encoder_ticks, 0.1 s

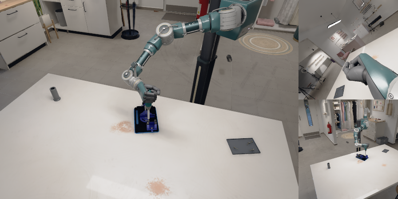R joints 106 136 -132 51 13 81 144, 62 -668 270, 82 56 -10, 57 -82 3, 0, tips 35 65 102, 20 39 66, 5 35 69, -9 30 67, -21 28 66. Torso joints 774. Base. Camera 549 -1209 886, -55 51 -66, 68 73 0
3252,3599,547,2624,2190,2968,3691,0,35,65,102,20,39,66,5,35,69,-9,30,67,-21,28,66,774,0,0,2048

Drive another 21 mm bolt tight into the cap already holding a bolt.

3253,3597,545,2622,2189,2967,3688,0,34,66,100,20,44,57,5,43,56,-11,43,53,-22,38,44,774,0,0,2048
